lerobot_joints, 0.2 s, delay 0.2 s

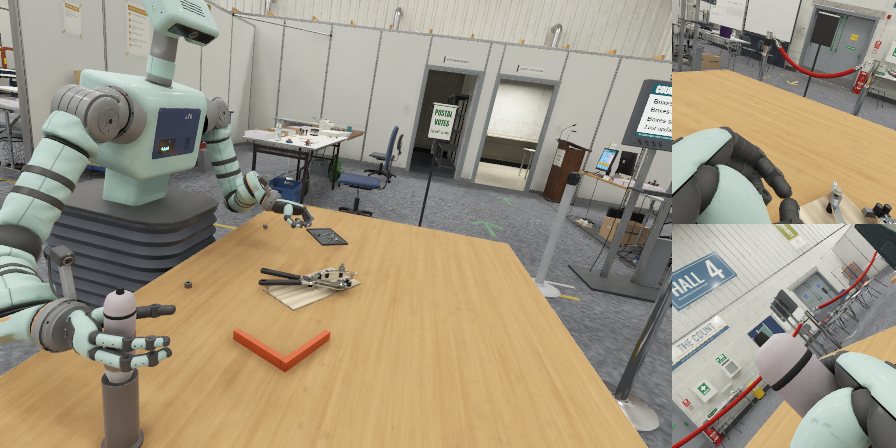R joints 3 35 38 84 123 -31 18, 489 -592 167, 86 51 6, 50 -86 6, 70, tips 13 -2 104, 18 81 105, 3 81 105. L joints 23 15 -43 122 -3 -90 145, 486 24 108, 61 -61 -50, -70 -71 0, 0, tips 14 -32 90, 16 -47 91, 6 -37 62. Torso joints 204. Base. Camera 739 -945 449, -16 94 -30, 97 21 14
{"right_j1.pos": 2.9, "right_j2.pos": 34.7, "right_j3.pos": 37.6, "right_j4.pos": 84.5, "right_j5.pos": 122.7, "right_j6.pos": -31.1, "right_j7.pos": 17.7, "right_grip.pos": 87, "right_thumb_x.pos": 12.8, "right_thumb_y.pos": -2.0, "right_thumb_z.pos": 104.4, "right_index_x.pos": 17.9, "right_index_y.pos": 80.9, "right_index_z.pos": 105.0, "right_middle_x.pos": 3.5, "right_middle_y.pos": 80.9, "right_middle_z.pos": 105.1, "left_j1.pos": 23.2, "left_j2.pos": 14.6, "left_j3.pos": -42.6, "left_j4.pos": 121.8, "left_j5.pos": -3.1, "left_j6.pos": -89.6, "left_j7.pos": 145.1, "left_grip.pos": 0, "left_thumb_x.pos": 14.4, "left_thumb_y.pos": -31.8, "left_thumb_z.pos": 90.2, "left_index_x.pos": 15.6, "left_index_y.pos": -47.2, "left_index_z.pos": 91.4, "left_middle_x.pos": 5.6, "left_middle_y.pos": -36.8, "left_middle_z.pos": 62.1, "t1.pos": 204.1, "forward.pos": 0.0, "left.pos": 0.0, "turn_left.pos": 0.0}

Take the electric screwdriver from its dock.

{"right_j1.pos": 2.9, "right_j2.pos": 34.6, "right_j3.pos": 37.6, "right_j4.pos": 84.5, "right_j5.pos": 122.8, "right_j6.pos": -31.1, "right_j7.pos": 17.7, "right_grip.pos": 0, "right_thumb_x.pos": 25.2, "right_thumb_y.pos": 38.2, "right_thumb_z.pos": 97.6, "right_index_x.pos": 16.9, "right_index_y.pos": 33.3, "right_index_z.pos": 67.1, "right_middle_x.pos": 4.5, "right_middle_y.pos": 36.3, "right_middle_z.pos": 74.9, "left_j1.pos": 23.2, "left_j2.pos": 14.6, "left_j3.pos": -42.5, "left_j4.pos": 121.9, "left_j5.pos": -3.1, "left_j6.pos": -89.6, "left_j7.pos": 145.1, "left_grip.pos": 0, "left_thumb_x.pos": 14.3, "left_thumb_y.pos": -31.5, "left_thumb_z.pos": 89.9, "left_index_x.pos": 15.5, "left_index_y.pos": -47.2, "left_index_z.pos": 91.5, "left_middle_x.pos": 5.6, "left_middle_y.pos": -36.9, "left_middle_z.pos": 62.3, "t1.pos": 204.1, "forward.pos": 0.0, "left.pos": 0.2, "turn_left.pos": 0.0}
